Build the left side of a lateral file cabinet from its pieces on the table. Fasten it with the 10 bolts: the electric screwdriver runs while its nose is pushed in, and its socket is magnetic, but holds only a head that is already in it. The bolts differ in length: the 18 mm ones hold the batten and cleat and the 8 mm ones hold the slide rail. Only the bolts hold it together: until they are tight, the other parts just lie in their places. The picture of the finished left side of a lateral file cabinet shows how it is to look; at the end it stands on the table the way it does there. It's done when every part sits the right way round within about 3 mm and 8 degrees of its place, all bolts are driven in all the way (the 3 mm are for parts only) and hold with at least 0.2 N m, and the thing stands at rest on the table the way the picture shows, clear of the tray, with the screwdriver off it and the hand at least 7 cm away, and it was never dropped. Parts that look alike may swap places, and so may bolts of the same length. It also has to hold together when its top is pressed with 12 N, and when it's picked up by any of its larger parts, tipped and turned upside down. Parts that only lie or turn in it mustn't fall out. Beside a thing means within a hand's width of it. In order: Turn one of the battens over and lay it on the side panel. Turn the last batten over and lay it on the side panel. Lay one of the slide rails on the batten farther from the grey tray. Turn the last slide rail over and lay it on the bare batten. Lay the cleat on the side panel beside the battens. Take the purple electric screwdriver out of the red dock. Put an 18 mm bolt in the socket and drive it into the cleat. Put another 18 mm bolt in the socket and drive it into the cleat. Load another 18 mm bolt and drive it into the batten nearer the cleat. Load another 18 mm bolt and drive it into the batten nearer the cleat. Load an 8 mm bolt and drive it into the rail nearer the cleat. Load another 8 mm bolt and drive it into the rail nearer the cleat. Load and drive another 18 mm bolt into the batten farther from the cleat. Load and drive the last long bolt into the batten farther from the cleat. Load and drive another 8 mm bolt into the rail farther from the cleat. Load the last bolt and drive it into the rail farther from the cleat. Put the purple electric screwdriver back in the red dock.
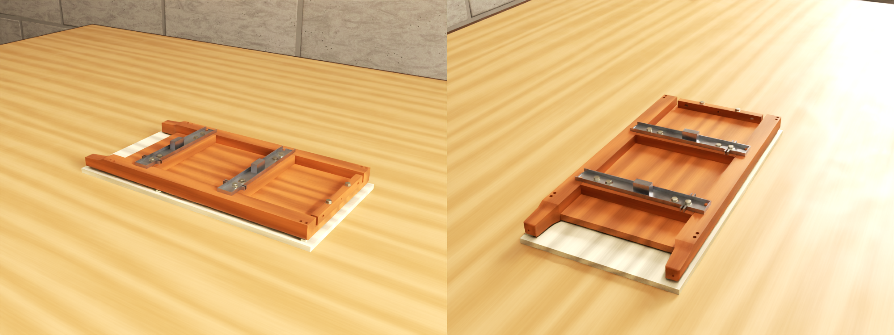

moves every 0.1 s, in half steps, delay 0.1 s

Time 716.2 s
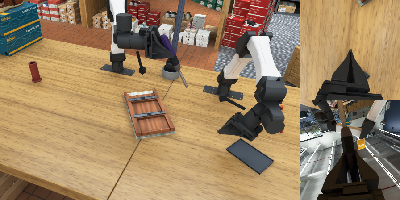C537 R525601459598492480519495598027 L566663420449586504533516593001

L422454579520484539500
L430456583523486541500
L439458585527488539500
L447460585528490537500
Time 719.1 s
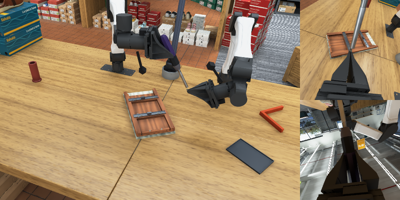C537 R525601459598492480519495598027 L541641454413548516514493599001

L501484502
L500486500
L500486500
L498488501
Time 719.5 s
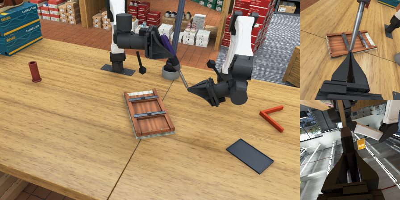C537 R525601459598492480519495598027 L541640454414548516514493599001

L494490502
L494490500
L492490501
L492490503
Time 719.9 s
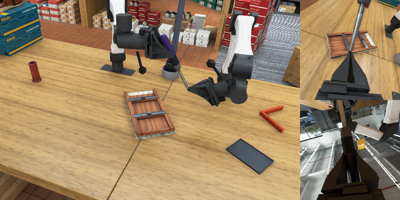C537 R525600459598492480519495598027 L540639454414548516514492599001

R501472502 L491490503
R503478501490500497500 L491490505497502497500
R503484501493500498500 L493490505495502491500
R503484501493500498500 L492486503493504487500
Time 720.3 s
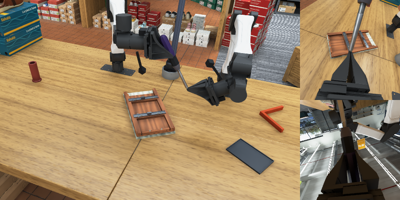C537 R525601459598492480519494598027 L540640454415551515513493599001

R503484501 L494482502493504487500
R504480501 L496480501493502486500
R505478502 L496482501493500487500
hold
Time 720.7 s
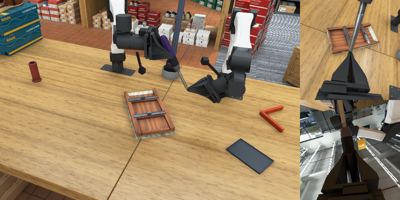C537 R525601459598492480520494598027 L540640454423563514513494599001

R503480501 L494484502496502501500
L494484500498502505500
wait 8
R504480501493502498500 L494482500
R505482502497508497500 L492478501496502508500
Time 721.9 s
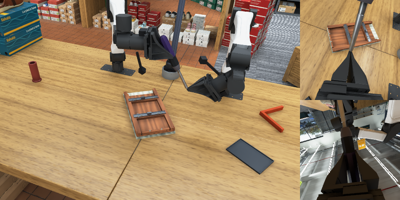C537 R525601459598492480519494598027 L541640454425565514513494599001

R507482502503518497500 L492474501497502510500
R505482502509528495500
R505482502513534493500
R505480502514534493500
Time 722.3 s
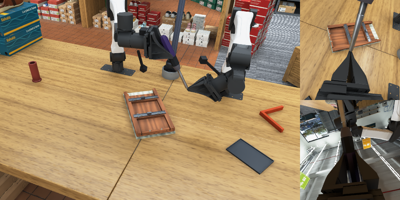C537 R525601458595493469530488595027 L541640454425565513513494599001

R505480502514534493500
R506478504514534491500
R506476504514534491500
R506474504514534491500
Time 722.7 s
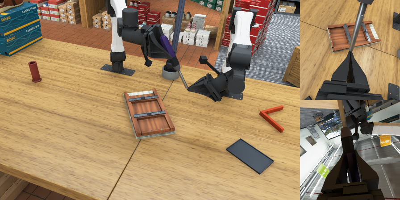C537 R525601458584496446551474582027 L541640454425565513513494599001

R506472506514534491500
R508472506513534489500
R508472506513532489500
R508470504511528490500
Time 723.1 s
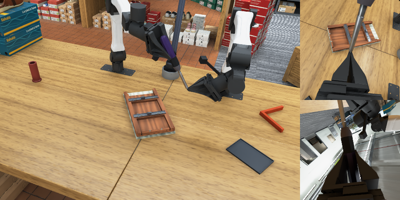C537 R525600457567503426569461561027 L541640454425565513513494599000

R510470503509522490500
R510470505503512490500
R506464506495502491500 L492478501
R501446502486500490500 L496488499498502505500
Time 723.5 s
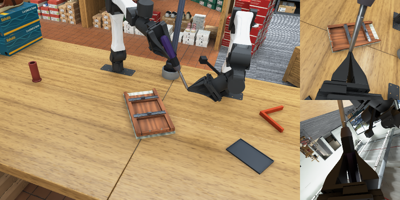C537 R525601457553510416578454543027 L541640454426565513513494599001

R496428499479504488500 L500496500500500500500
R496412501476504485500 L503502501501500496500
R491402499472504482500 L503506501
R494400502 L504508501500502494500
R494400502471502483500
L503508501501500496500
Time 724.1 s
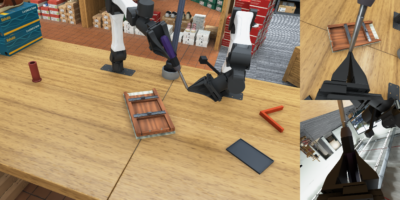C537 R524600456552509415578454543027 L541640454426566513512494599001

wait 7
R494406502473502484500 L503506501501500497500
R499422503478502487500 L499500503500500500500
R499436504481500490500 L495496504499502503514
R497436503 L498494501499500503513
R499434503
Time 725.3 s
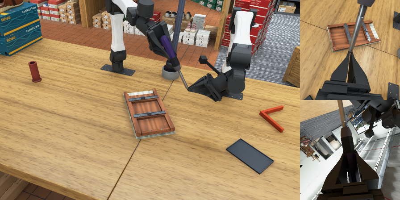C537 R524601456552510415578454543027 L541640454426566513513494599014

hold
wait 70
L502494499
L518482498
R497436503481502490500 L528472496496504499500
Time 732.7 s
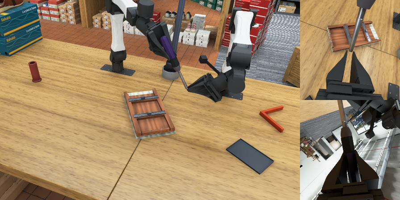C537 R524601456552510415578454543027 L541639454426566513513494599014

R481448511482504496500 L506492492477522495500
R457462522483508506500 L466526493457542492500
R439478537486510514500 L436552499445552490500
R423488545488514519500 L418560508440554492500
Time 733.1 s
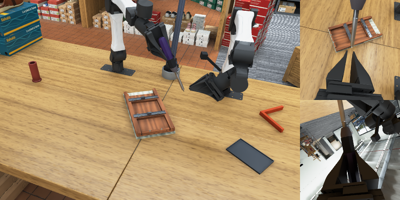C537 R520604459549514414582458540027 L541639453429569514527508596014

R416498549487514524500 L407558512439554496500
R418502549488512526500 L404556515440552498500
R423504545489510523500 L400556523442550499500
R430504542490510520500 L398554530443548501500
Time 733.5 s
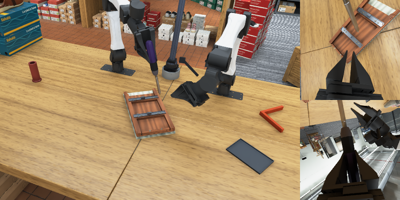C537 R504614469538527412592476532027 L523649455435576507559543569014

R444498535489508517500 L399550538446546504500
R456492526488506513500 L403542543448542508500
R470486511485502505500 L410536545452538509500
R479484501483502500500 L416532545457534509503
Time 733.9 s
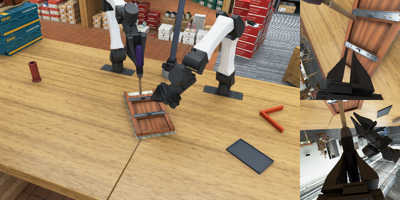C537 R492624479528538412596491527027 L503658462433574499571565527014

R486480497 L435534538467526508500
R491474493479500495500 L458540530478518504493
R496462489 L477548519
L491554505496504499500
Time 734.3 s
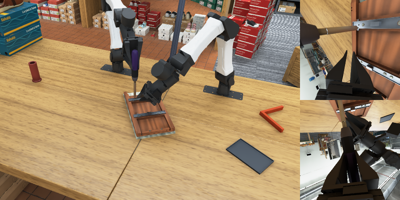C537 R488630481527540412596494526027 L490664470428569494569572497010

R505448485 L499550503
L502542499499500498500
L501526497
L500514500499500498503
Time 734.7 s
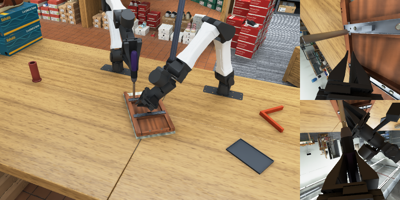C537 R488631482526540412596494526027 L489672470428569495569572495010

hold
hold
hold
L502508499499500498497
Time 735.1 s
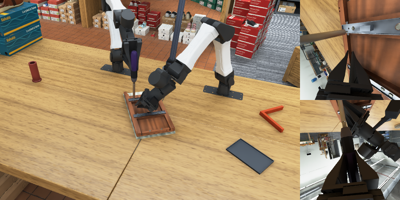C537 R488631481526540412596494526027 L488673470428569495569572495012

hold
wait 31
R505448485
R502450487
R498454488
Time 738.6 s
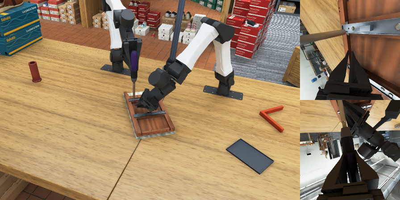C537 R488631482526540412596494526027 L488673470428569495569572495008

R499456490
R499456490
R500456489
R502456489
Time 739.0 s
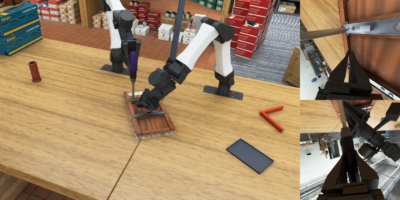C537 R486632482526539412596494526027 L488673470428569495569572495008

R506458487
R505458485
R503458484
R505460485
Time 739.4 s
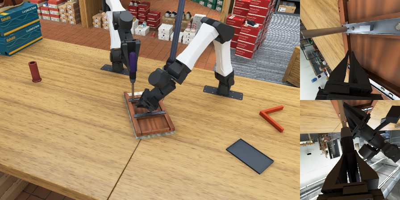C537 R486633483526539412596494526027 L488673470428569495569572495008

hold
hold
hold
hold
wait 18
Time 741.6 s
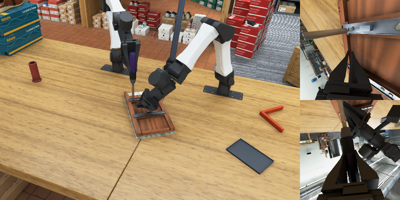C537 R486633482527538411596494526027 L488673470428569495569572495008

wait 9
R502460489
R499458492
R498458494
R498458494
hold
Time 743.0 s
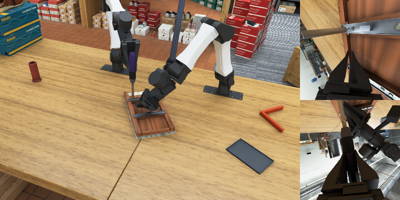C537 R485633483527538411596494526027 L488673470428569495569572495008

R504460488
R505462485
R504462482
R506464481
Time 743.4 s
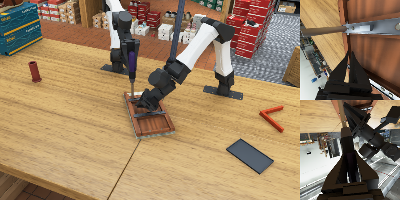C537 R485633483527538411596494526027 L488673470428569495569572495008

R508466480
R505464479
hold
hold
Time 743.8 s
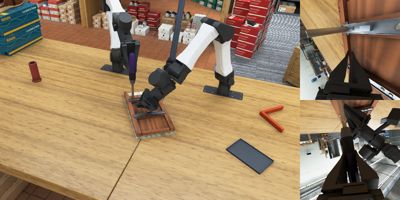C537 R486634483527538412596494527027 L488673470428569495569572495008

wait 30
R505456483 L502510499
L502514499
R501474491490500497500 L502516499
R498504501501500502500 L502516499
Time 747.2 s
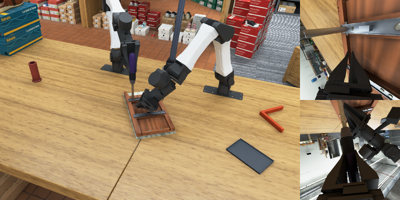C537 R486635483527539412596494526027 L488674470428569495570572495008

R494530513510500505500 L505518502
R489558523522500509500 L509520501501500496500
R488584536533500514500 L512524504501500491500
R480610552542500517500 L518532504502498489500
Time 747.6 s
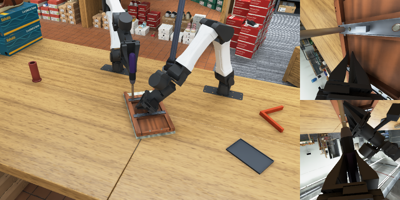C537 R486635483527539412596494527027 L489675470428569495570572494008

R477626561550500520500 L523542505505498485500
R476636568554500521500 L529550509506498481500
R472638570555500523500 L534558513506498476500
R474636569 L542566510508498474500
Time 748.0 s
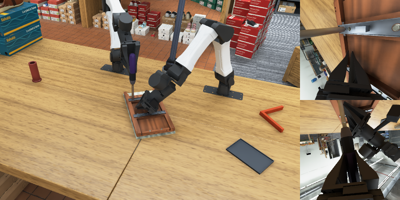C537 R486636484527540413596494527027 L489676470429570494570571494008

L545568512
R472634570 L541568515508498474500
R472636570 L543568514
hold
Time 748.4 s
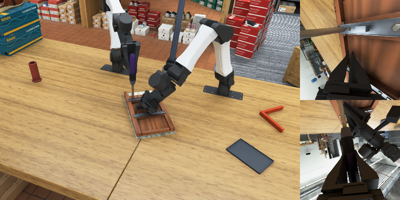C537 R486636484527540412596494527027 L489676470429570494570571495008

hold
hold
hold
hold
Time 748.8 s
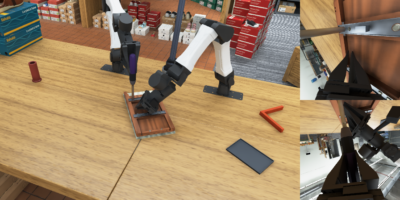C537 R486637484527540412596494527027 L489676470429570494570571495008

R469636568
hold
L543568514
hold
